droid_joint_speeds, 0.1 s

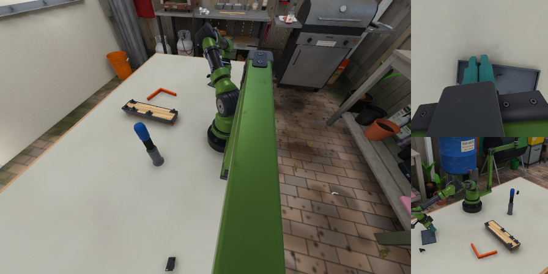R joints 54 61 -48 76 5 111 134, 90 -416 34, 4 46 -88, 99 -10 -1, 6. Camera -3 427 540, 14 -60 -78, -97 -23 0

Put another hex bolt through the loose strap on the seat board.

[-0.36, -0.22, -0.06, 0.37, 0.04, -0.14, 0.08, 0.95]
